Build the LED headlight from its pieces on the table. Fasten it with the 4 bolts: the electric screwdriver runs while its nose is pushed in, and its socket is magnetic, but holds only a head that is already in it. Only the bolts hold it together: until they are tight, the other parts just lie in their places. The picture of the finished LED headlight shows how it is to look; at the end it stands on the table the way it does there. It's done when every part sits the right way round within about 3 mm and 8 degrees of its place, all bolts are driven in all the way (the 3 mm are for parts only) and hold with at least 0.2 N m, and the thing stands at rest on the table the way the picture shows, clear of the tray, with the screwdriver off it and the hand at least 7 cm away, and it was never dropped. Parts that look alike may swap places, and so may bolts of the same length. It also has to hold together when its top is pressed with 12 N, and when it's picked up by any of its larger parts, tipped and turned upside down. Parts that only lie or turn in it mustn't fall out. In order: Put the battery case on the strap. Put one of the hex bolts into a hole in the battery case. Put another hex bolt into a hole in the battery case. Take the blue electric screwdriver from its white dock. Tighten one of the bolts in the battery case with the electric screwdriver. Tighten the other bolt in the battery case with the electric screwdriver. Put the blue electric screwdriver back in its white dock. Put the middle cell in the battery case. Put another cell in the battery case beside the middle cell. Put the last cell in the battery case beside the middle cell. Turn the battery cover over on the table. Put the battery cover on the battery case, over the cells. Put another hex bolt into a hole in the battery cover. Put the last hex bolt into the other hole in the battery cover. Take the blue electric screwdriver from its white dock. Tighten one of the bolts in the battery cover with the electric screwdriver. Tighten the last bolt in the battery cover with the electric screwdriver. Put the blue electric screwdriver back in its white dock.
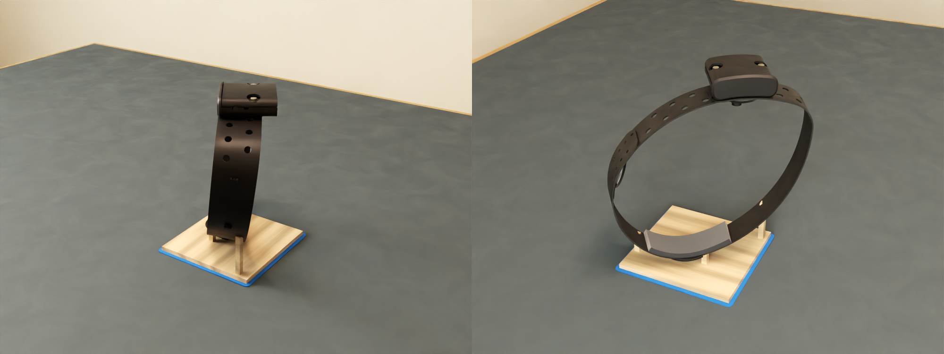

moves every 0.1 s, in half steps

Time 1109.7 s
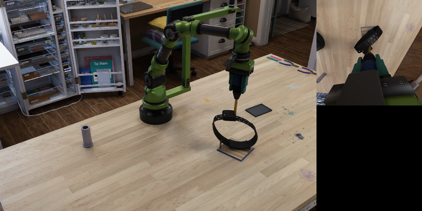C531 R572672561498600499583501445038e512625609

R511502510491500513500
R516504515486502518500
R521506516484502521500
R522508518483500524500
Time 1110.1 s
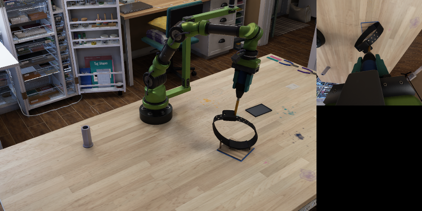C531 R576672564484598488583506444038e518627610

R522510518481500525500
R519512517483500524500
R518510514485502520500
R514506511488502517500
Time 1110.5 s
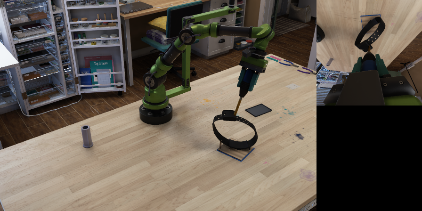C531 R581674568469592475581512443038e527631613

R509504509493500512500
R504498505496500506500
R501494502
R501492502499500503500
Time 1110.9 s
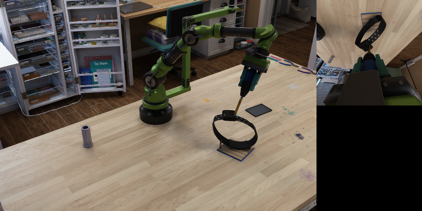C531 R582674569465590473581514443038e531633614

hold
hold
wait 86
R500492500502500499500
R497480499503502496500
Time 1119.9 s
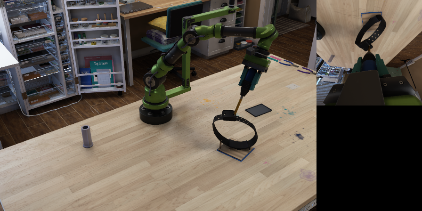C531 R582673569464589473581515443038e531633614

R488470494505502491500
R474468488509502482500
R461472483517502474500
R448476480521502470500
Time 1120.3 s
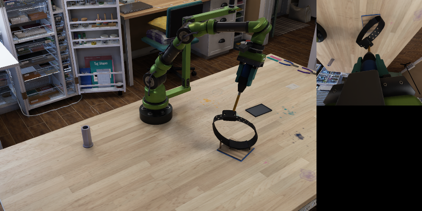C531 R577667566476595480581509442038e523629613

R441484479523502469500
R439494485523500474500
R448502489519498480500
R460506490515496484500
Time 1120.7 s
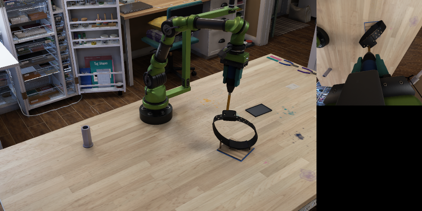C531 R564665563496600497582501443038e508622614

R475506494509496491500
R488502499
R498498501500500500500
hold
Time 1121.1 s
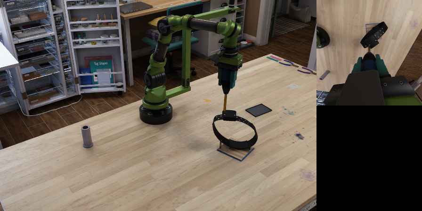C531 R561666562500600501583500445038e505621615

R500498500
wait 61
R500500500
R502506499499500498500
R502508499497500499500
R500508500
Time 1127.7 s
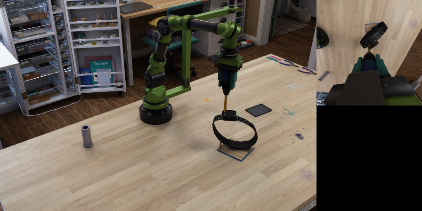C531 R561668562501600500583499444038e505621615

R500506500
R500502500
hold
hold
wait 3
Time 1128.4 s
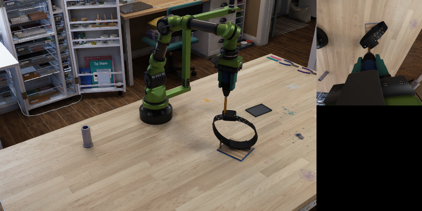C531 R561669562500600499583499444038e505621615

R499502498502500499500
R499506498
R499508498502500499500
R500506500
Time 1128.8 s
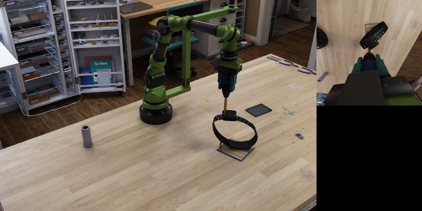C531 R561670562501600501583499445038e505621615

R500506500
R500504500
R500504500
R500502500
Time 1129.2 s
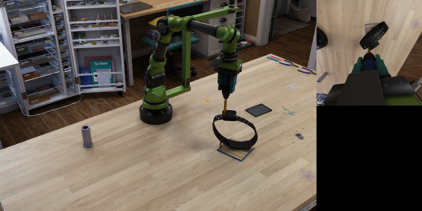C531 R561671562501600501583500445038e505621615

R500504500
hold
R500506500
hold
R500506500
hold
R500508500
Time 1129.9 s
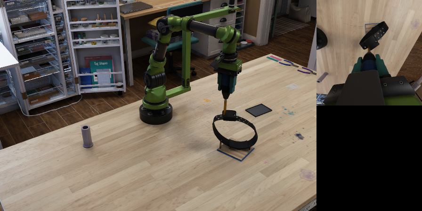C531 R561672562501600500583499445038e505621615

hold
hold
hold
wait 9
R500504500
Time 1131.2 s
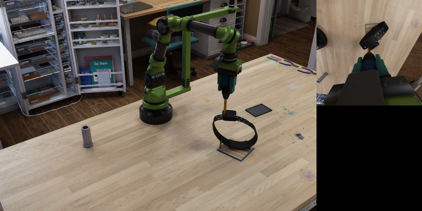C531 R561672562501600500583499444038e505621615

R499502498
R498500496504500498500
R495500494506500495500
R489500490508500489500
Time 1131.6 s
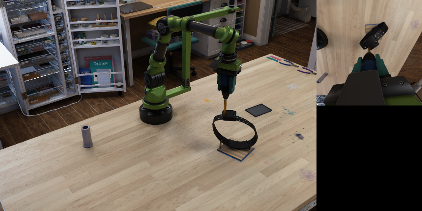C531 R561672561503600503583499445038e504621614

R483502488512500483500
R479502484515500480500
R478504482518500478500
R475506481519500475500
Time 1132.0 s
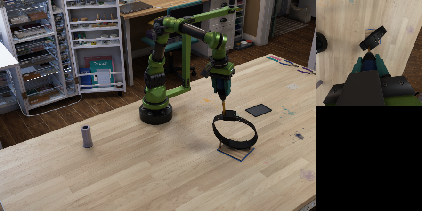C531 R556672558518597514583493444038e501621613

R476508483517500476500
R479506484516500479500
R484504485513500485500
R489498492508500489500
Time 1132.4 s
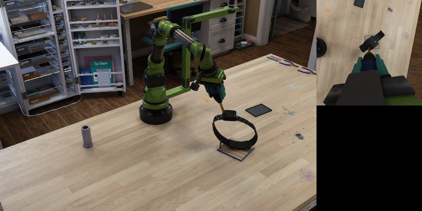C531 R552674554533590527581487443038e498622608

R493494495504500494500
R496492497
R499492498
R500494500
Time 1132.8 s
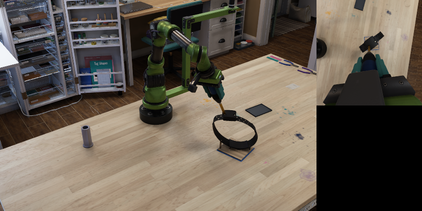C531 R551673553536589528581486443038e497622608

hold
hold
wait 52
R494490501502502499500
R487480502500504500500
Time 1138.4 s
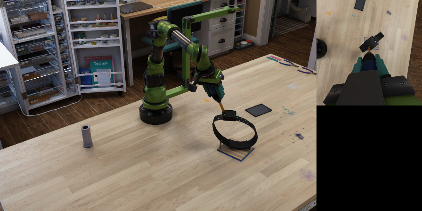C531 R550672554536589528580486442038e497622608

R470480501498510501500
R451488504499516503500
R430498507498522505500
R411504509496526506500
